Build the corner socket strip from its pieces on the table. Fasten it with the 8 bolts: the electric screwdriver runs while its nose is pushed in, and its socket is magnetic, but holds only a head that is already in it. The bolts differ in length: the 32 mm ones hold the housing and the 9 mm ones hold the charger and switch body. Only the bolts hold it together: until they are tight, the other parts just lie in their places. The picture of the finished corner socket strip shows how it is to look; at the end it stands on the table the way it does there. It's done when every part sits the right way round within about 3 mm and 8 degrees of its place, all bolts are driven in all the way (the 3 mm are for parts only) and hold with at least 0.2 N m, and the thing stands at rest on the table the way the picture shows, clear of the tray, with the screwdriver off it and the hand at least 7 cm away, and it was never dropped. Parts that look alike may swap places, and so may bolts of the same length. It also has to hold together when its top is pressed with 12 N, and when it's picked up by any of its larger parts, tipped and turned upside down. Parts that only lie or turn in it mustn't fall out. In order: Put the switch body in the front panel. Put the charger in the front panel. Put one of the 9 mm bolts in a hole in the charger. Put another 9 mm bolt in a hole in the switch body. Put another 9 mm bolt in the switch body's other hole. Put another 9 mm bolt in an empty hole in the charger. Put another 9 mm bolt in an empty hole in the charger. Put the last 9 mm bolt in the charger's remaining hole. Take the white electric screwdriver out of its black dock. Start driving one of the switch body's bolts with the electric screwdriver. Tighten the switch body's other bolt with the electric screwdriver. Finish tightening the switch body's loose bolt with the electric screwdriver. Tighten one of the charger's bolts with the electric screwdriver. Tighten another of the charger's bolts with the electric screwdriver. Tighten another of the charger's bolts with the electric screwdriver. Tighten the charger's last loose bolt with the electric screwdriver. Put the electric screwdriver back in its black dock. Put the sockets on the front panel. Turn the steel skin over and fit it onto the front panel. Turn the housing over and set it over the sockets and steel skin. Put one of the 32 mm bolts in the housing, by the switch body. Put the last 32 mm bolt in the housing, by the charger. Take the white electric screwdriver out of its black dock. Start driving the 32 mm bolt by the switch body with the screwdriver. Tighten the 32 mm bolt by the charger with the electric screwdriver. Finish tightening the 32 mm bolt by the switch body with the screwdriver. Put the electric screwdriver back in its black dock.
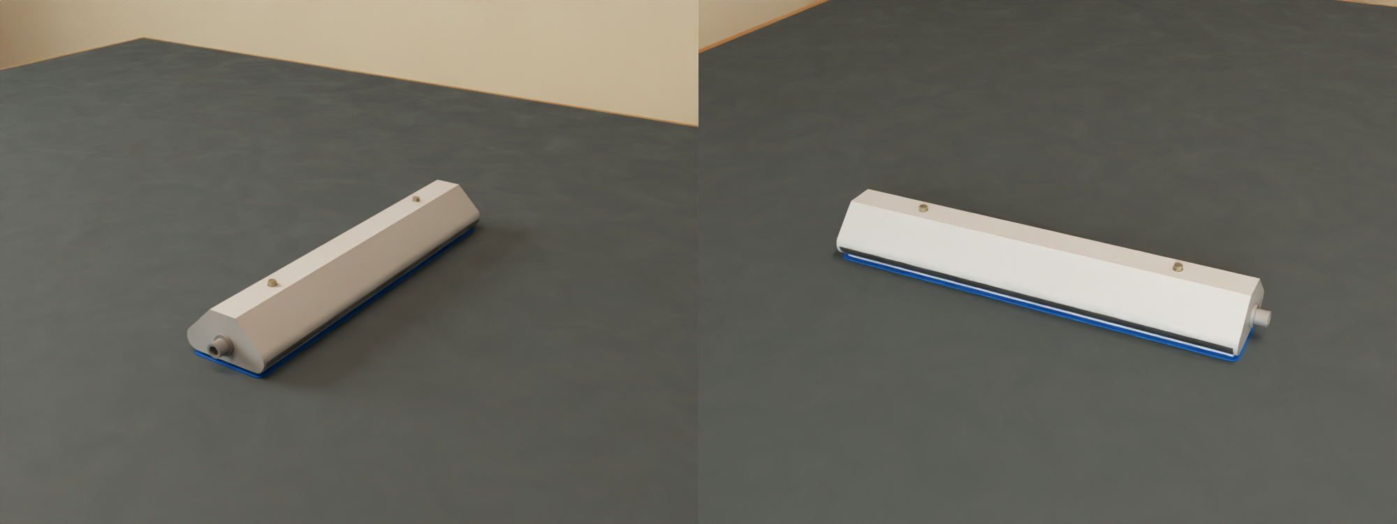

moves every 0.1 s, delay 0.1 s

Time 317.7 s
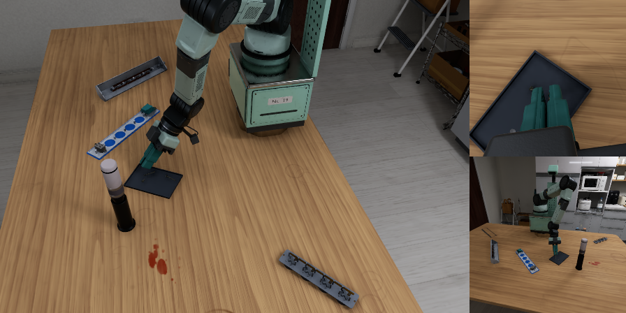C545 R435707451445578469456505590006e489585450

R484494530500509483500
R486494530500509484500
R486494531501509484500
R486495532501509483500
R486497533500509483500
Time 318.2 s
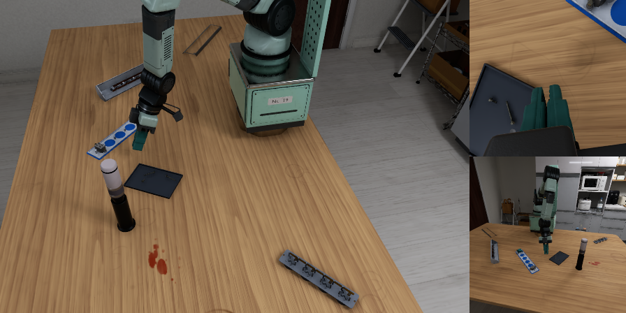C545 R428704467467592478475514596006e468572476

R487498533500509484500
R488499534501509484500
R489499535501509484500
R490500536500509484500
R492501536500510484500e487522571
